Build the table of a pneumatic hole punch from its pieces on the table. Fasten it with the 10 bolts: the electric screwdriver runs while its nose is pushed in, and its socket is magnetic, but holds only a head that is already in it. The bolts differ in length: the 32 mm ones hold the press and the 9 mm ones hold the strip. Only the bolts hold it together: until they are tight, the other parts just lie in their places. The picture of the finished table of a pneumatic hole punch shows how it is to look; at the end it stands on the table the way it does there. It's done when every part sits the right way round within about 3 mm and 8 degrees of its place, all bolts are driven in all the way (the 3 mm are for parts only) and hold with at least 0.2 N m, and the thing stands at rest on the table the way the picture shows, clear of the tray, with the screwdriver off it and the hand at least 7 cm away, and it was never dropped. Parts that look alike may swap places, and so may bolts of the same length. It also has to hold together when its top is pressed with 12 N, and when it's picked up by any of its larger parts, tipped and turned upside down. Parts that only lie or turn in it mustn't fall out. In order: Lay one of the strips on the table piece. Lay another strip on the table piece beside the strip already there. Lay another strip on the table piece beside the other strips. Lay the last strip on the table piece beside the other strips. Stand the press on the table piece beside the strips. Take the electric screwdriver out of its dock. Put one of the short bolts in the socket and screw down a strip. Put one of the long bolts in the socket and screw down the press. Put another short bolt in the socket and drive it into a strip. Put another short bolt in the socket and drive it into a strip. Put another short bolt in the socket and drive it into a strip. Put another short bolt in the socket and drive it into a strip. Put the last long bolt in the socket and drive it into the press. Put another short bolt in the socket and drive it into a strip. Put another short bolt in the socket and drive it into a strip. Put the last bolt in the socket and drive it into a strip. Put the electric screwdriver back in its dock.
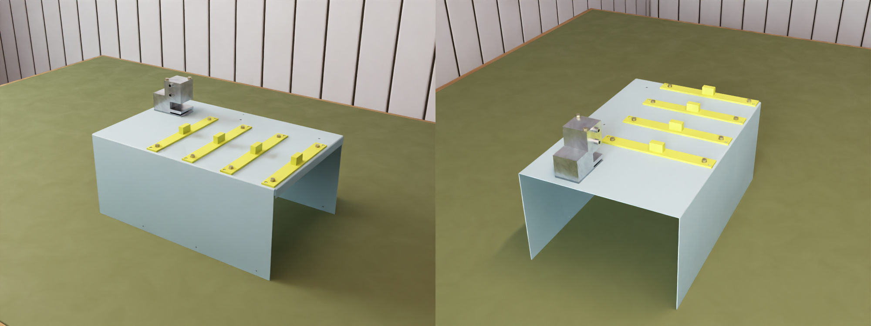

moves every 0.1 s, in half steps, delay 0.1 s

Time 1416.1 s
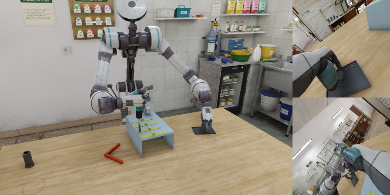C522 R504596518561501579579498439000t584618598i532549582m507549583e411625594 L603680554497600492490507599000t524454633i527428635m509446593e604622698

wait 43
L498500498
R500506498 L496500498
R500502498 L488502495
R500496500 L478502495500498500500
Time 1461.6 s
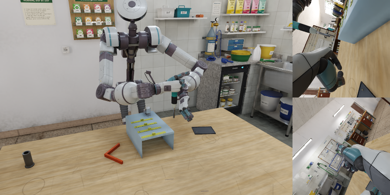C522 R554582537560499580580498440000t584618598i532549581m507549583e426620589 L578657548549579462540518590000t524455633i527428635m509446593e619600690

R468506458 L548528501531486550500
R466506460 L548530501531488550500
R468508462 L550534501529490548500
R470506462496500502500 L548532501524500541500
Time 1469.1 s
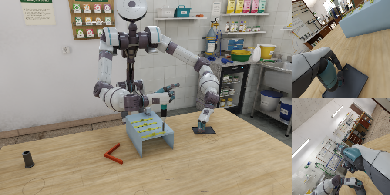C522 R538593517560501580580499440000t584618598i532548580m507549583e423614583 L596680551494600495542507590000t524455633i527428635m509446593e622591682

R500490500
hold
hold
hold
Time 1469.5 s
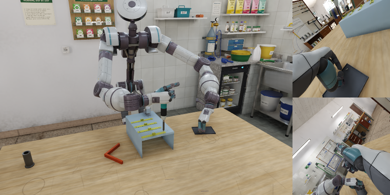C522 R538592516560500580580498440000t584618598i532548580m507549583e423613583 L596680551494600495542507590000t524455633i527428635m509446593e622591682

hold
hold
hold
hold
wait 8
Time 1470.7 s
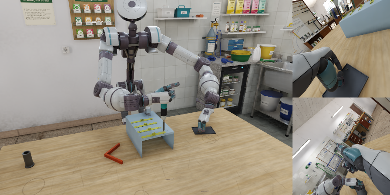C522 R538592516560500580580498440000t584618598i532548580m507549583e423613583 L596680551494600495542507590000t524455633i527428635m509446593e622591682

hold
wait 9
R498500500
R498504500
R500504500
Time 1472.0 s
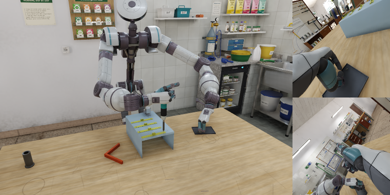C522 R538592516560500580580498440000t584618598i532548580m507549583e423613583 L596680551494600495542507590000t524455633i527428635m509446593e622591682

R500504500
R500502500
R500502502
R500502502
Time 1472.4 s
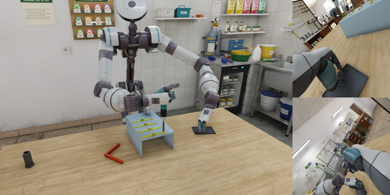C522 R538593516560500580580498440000t584618598i532548580m507549583e424614583 L596680551494600495542507590000t524455633i527428635m509446593e622591682

hold
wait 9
R500496500
R500494500
R500492498
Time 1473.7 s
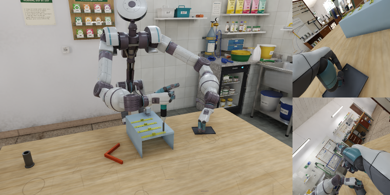C522 R538593517560501580580498440000t584618598i532548580m507549583e423613583 L596680551494600495542507590000t524455633i527428635m509446593e622591682

R500490500
R500490500e494494496
hold
hold
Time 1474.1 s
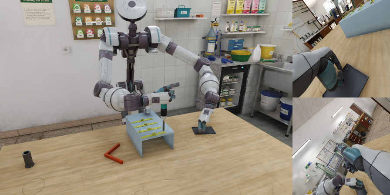C522 R538592516560500580580498440000t584618598i532548580m507549583e423613583 L596680551494600495542507590000t524455633i527428635m509446593e622591682

hold
hold
hold
hold
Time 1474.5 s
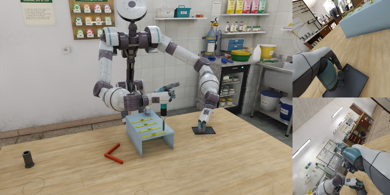C522 R538592516560500580580498440000t584618598i532548580m507549583e423613582 L596680551494600495542507590000t524455633i527428635m509446593e622591682

hold
hold
hold
hold
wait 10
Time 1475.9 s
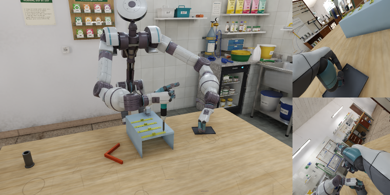C522 R538592516560500580580498440000t584618598i532548580m507549583e423613582 L596680551494600495542507590000t524455633i527428635m509446593e622591682

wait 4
R502500502
R502504502
hold
R500504500
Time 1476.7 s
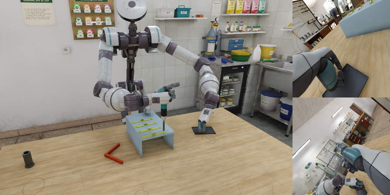C522 R538592517560500580580498440000t584618598i532548580m507549583e423613583 L596680551494600495542507590000t524455633i527428635m509446593e622591682

R500502500
hold
R500502500
hold
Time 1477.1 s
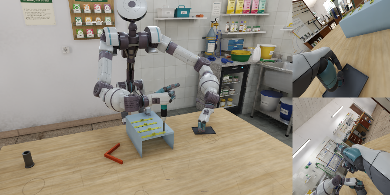C522 R538593516560500580580498440000t584618598i532548580m507549583e423613583 L596680551494600495542507590000t524455633i527428635m509446593e622591682

R500502500
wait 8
R500498500
R498496500
R498494500
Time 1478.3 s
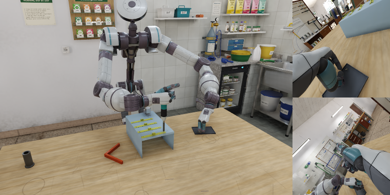C522 R538593517560501580580498440000t584618598i532548580m507549583e423613583 L596680551494600495542507590000t524455633i527428635m509446593e622591682

R498492500
R500490500
hold
R500494502
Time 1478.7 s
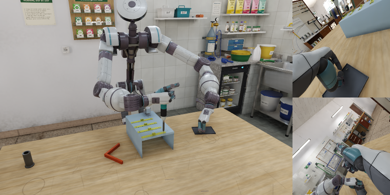C522 R538592516560501580580498440000t584618598i532548580m507549583e423613583 L596680550494600495542507590000t524455633i527428635m509446593e622591682

R500496502
hold
R500498500
hold
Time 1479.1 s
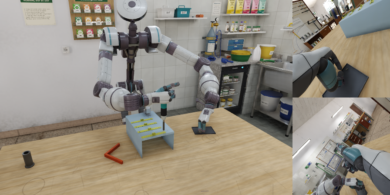C522 R538591516560500580580498440000t584618598i532548580m507549583e423613583 L596680551494600495542507590000t524455633i527428635m509446593e622591682

hold
hold
hold
hold
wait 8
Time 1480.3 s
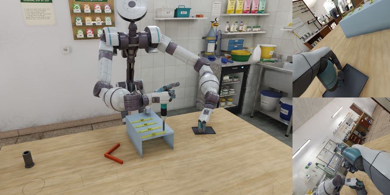C522 R538591517560500580580498440000t584618598i532548580m507549583e423613583 L596680551494600495542507590000t524455633i527428635m509446593e622591682

hold
hold
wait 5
R500500500
R500502500
